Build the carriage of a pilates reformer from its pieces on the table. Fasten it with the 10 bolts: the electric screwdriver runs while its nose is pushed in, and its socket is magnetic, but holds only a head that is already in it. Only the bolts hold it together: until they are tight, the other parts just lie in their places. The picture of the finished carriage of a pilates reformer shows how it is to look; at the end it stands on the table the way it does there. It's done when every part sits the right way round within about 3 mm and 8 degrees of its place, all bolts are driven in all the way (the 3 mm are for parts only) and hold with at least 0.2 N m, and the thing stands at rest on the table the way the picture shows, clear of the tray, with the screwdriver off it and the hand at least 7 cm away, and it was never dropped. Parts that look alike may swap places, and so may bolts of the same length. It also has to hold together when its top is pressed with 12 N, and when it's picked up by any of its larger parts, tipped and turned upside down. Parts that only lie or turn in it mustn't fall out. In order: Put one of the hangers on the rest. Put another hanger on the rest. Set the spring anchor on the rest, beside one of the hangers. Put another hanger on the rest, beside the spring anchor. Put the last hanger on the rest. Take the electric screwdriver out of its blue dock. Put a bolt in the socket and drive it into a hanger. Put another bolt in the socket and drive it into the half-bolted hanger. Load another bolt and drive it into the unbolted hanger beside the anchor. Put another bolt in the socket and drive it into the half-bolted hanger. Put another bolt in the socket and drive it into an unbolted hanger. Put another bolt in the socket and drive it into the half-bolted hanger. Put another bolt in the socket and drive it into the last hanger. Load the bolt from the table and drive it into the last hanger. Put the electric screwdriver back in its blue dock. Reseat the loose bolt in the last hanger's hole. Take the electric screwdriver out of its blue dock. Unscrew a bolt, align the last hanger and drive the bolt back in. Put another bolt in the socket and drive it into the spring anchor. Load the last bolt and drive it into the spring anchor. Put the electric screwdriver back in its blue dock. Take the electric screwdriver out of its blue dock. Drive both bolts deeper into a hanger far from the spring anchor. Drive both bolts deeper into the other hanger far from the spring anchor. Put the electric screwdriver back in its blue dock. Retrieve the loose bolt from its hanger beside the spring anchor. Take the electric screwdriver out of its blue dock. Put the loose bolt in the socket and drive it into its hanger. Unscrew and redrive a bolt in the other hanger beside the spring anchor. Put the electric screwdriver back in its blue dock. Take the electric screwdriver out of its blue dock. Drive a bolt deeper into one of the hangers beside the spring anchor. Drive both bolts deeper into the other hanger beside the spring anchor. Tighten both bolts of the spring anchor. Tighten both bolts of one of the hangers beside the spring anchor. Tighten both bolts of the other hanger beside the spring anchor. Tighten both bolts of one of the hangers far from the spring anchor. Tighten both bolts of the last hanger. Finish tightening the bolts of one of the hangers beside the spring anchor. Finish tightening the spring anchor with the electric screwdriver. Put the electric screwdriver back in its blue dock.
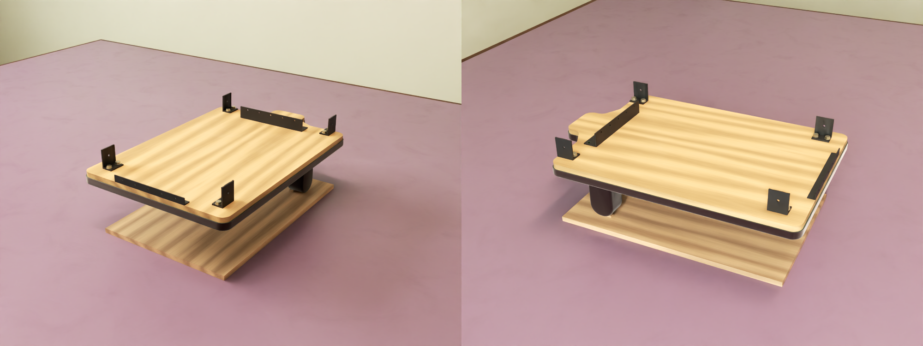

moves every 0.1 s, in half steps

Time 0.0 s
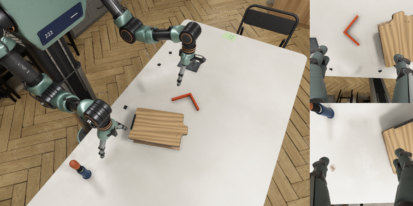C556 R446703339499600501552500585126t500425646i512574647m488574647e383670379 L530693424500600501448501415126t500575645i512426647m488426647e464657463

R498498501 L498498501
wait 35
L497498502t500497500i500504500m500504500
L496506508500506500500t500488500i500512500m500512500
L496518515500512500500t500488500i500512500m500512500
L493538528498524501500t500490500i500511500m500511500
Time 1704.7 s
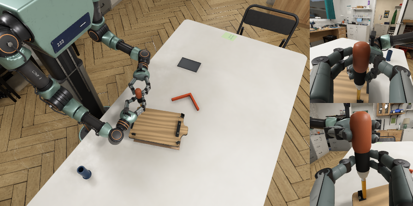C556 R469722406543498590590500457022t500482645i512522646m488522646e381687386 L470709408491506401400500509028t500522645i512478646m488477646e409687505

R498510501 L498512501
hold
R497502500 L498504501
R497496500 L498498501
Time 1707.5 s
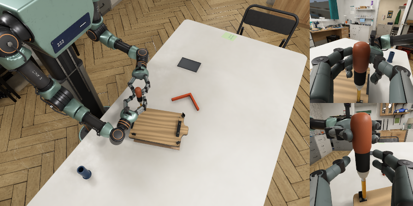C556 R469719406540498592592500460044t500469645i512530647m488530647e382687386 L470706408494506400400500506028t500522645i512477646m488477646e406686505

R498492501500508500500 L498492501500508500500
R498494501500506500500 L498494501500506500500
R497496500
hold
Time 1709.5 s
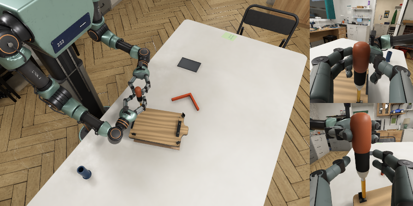C556 R469718406543498590590500457044t500469645i512530647m488530647e379687387 L470706408491506401400500509028t500522645i512477646m488477646e408686505

hold
hold
hold
hold
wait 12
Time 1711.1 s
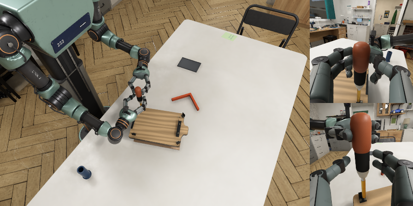C556 R469718406543498590590500457044t500469645i512530647m488530647e379687387 L470706408491506401400500509028t500522645i512477646m488477646e408686505

hold
hold
hold
hold
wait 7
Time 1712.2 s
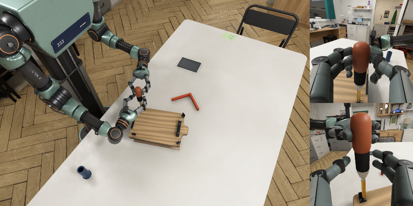C556 R469718406543498590590500457044t500469645i512530647m488530647e379687387 L470706408491506401400500509028t500522645i512477646m488477646e408686505

Li500527488
hold
hold
hold
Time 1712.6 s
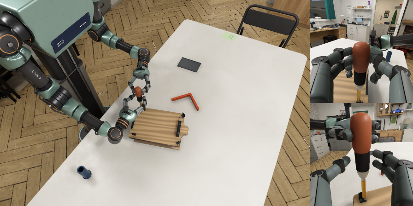C556 R469718406543498590590500457044t500469645i512530647m488530647e379687387 L470706408491506401400500509028t500522645i512478646m488478646e408686505

hold
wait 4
R497500502 L496498501
R491500502 L490498500
R487500502 L486500501
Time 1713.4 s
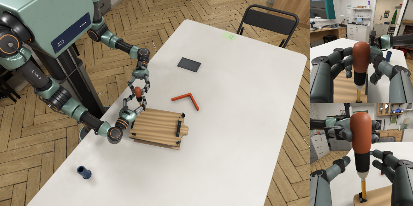C556 R468719406543498590590500457044t500469645i512530647m488530647e379687387 L469706408491506401400500509028t500522645i512478646m488478646e407686505

R484502502 L486502501
R488502501502500499500 L488502501
R493502500
R498502501 L498500501
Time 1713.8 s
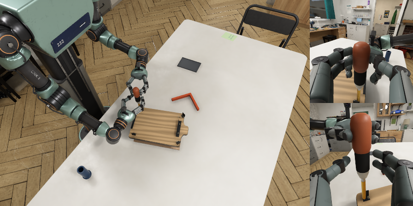C556 R466719406543497590590500457044t500469645i512530647m488530647e377688388 L467707408491506401400500509028t500522645i512478646m488478646e406686505

R498504501 L498502501
R498504501t500505500i500495500m500495500 L498504501
R497504500 L496504501
Rt500505500i500495500m500495500
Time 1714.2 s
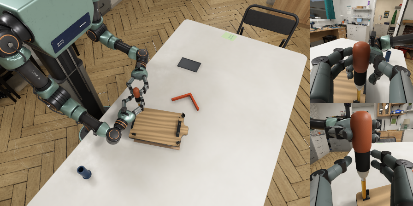C556 R466721406543498590590500457036t500473645i512526647m488526647e378688387 L467707408491506401400500509028t500522645i512478646m488477646e406686505

R498500501t500505500i500495500m500495500 L497504502
Rt500505500i500495500m500495500
Rt500505500i500495500m500495500
Rt500505500i500500499m500501500
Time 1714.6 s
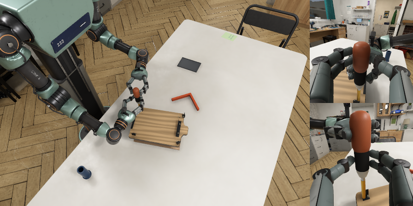C556 R466721406543498590590500457027t500479645i512523647m488523647e378687387 L467708408491506401400500509028t500522645i512478646m488478646e406686505

Rt500505500i500501500m500501500
Rt500509497i500491498m500491498
Rt500520490i500479493m500480493
Rt500530483i500471488m500471488
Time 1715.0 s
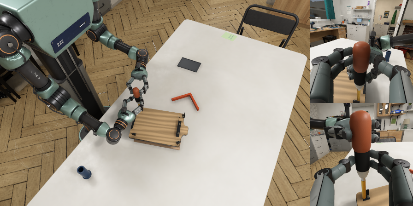C556 R466721406543498590590500457023t500481645i512522647m488522646e378688387 L467708408491506401400500509028t500522645i512478646m488478646e406686505

Rt500531483i500472488
Rt500531483i500472488m500472488
hold
hold
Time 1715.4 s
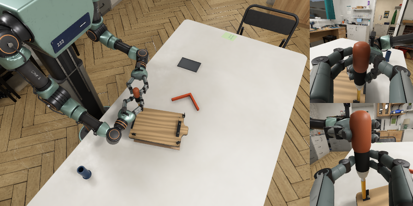C556 R466721406543498590590500457023t500482645i512521646m488521646e378688387 L467708408491506401400500509028t500522645i512478646m488478646e406686505

hold
hold
hold
hold
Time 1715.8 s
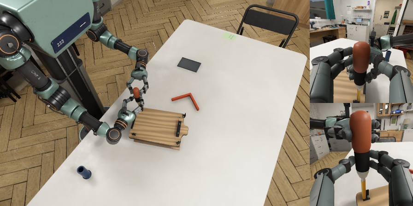C556 R466721406543498590590500457023t500482645i512521646m488521646e378688387 L467708408491506401400500509028t500522645i512478646m488478646e406686505

hold
hold
hold
hold
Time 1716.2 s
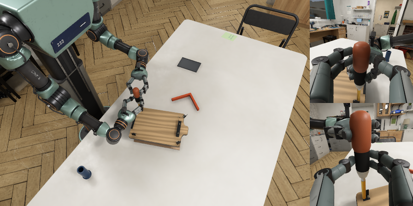C556 R466721406543498590590500457023t500482645i512521646m488521646e378688387 L467708408491506401400500509028t500522645i512478646m488478646e406686505

hold
hold
hold
hold
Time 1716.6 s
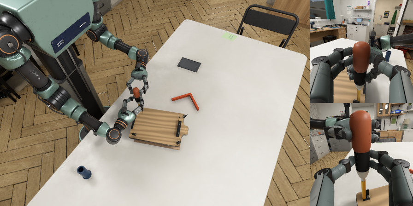C556 R466721406543498590590500457023t500482645i512521646m488521646e378688387 L467708408491506401400500509028t500522645i512478646m488478646e406686505

hold
hold
hold
hold
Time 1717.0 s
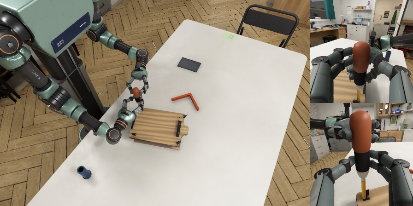C556 R466721406543498590590500457023t500482645i512521646m488521646e378688387 L467708408491506401400500509028t500522645i512478646m488478646e406686505

hold
hold
hold
hold
